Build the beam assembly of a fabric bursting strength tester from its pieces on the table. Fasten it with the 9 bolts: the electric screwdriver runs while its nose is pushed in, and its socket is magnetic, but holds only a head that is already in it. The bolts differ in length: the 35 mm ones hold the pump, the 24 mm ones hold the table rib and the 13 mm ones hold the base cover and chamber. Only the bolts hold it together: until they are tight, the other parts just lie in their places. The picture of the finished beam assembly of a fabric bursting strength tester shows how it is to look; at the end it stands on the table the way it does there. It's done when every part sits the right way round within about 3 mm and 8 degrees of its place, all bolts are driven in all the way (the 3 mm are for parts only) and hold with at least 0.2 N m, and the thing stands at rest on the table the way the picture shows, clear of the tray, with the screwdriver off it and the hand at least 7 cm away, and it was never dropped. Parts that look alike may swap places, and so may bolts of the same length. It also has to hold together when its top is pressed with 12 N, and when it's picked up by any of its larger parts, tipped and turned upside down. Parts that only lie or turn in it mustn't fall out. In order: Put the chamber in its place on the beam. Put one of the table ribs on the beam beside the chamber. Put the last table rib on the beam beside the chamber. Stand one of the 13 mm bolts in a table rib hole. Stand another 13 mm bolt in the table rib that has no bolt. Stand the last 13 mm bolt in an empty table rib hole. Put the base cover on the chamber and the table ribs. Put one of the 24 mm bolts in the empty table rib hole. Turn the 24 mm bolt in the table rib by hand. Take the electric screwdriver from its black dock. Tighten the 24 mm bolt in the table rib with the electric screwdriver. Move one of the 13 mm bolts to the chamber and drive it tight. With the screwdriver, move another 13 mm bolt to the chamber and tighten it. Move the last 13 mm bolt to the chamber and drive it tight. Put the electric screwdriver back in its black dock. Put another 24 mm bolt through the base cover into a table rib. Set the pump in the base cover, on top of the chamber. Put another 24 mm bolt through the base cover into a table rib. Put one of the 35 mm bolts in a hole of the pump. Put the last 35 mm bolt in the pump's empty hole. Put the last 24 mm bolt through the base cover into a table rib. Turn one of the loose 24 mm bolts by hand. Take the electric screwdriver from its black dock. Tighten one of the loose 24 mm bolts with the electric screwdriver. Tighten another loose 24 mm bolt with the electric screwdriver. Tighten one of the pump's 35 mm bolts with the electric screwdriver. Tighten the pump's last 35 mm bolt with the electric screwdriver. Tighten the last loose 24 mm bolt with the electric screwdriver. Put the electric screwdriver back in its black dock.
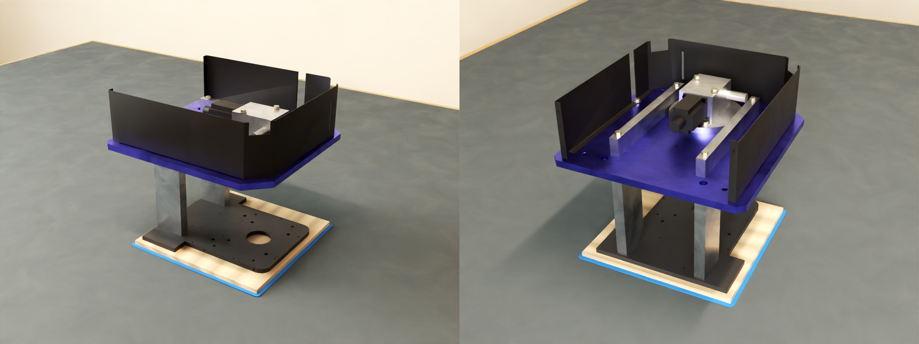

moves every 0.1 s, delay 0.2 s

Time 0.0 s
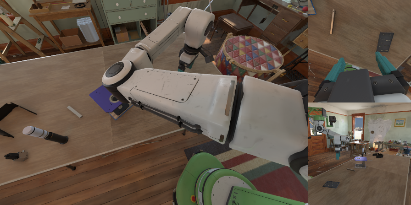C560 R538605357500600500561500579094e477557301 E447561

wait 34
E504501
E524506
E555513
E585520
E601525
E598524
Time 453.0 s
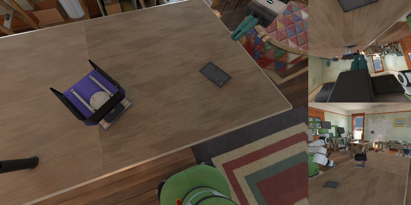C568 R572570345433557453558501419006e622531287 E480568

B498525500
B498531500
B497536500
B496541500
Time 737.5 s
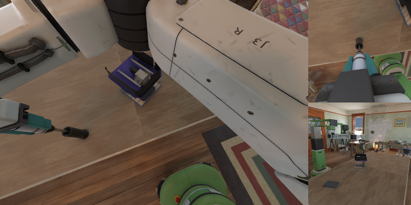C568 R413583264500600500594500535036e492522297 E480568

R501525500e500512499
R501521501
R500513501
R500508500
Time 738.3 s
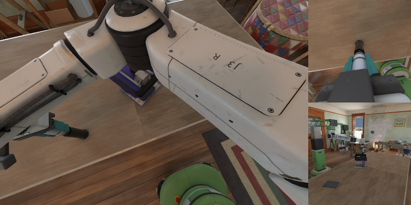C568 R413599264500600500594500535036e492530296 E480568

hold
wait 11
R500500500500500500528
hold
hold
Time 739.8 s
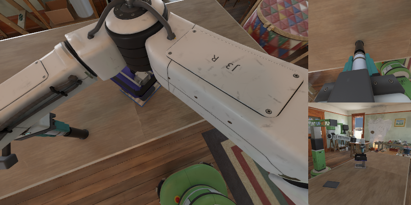C568 R413599264500600500594500535036e492530296 E480568

hold
hold
hold
hold
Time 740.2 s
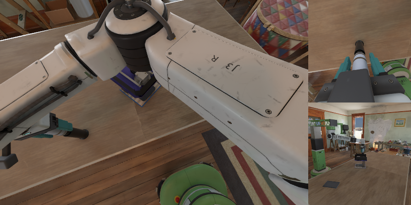C568 R413600264500600500594500535064e492530296 E480568

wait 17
R500497500
R500492500
R501483500
R501475501e501484503
R501466501
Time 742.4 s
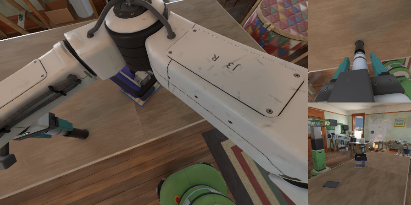C568 R413597264500600500594500535064e492529297 E480568

R501459500
R501459501e500477501
R499463502
R499473501
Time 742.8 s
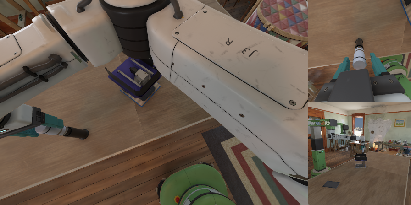C568 R413582265500600500594500535064e493520298 E480568

R500484499
R500491499
hold
R500499500
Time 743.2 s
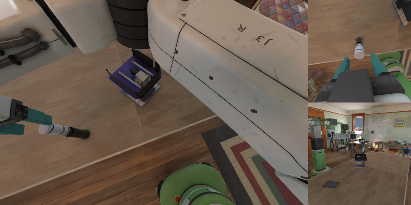C568 R413574265500600500594500535064e493518298 E480568

hold
hold
hold
hold
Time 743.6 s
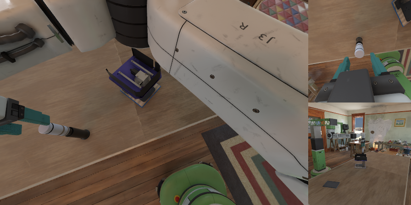C568 R413574265500600500594500535064e493518297 E480568

hold
hold
hold
hold
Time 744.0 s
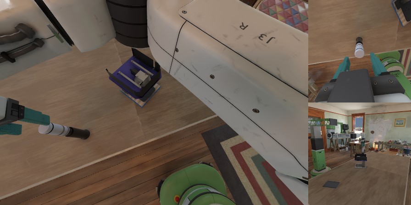C568 R413574265500600500594500535064e493518297 E480568

hold
hold
hold
hold
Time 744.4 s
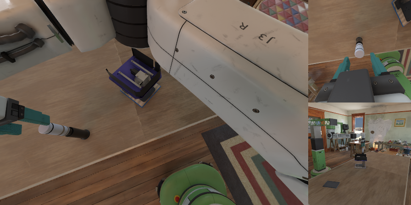C568 R413574265500600500594500535064e492518298 E480568

done
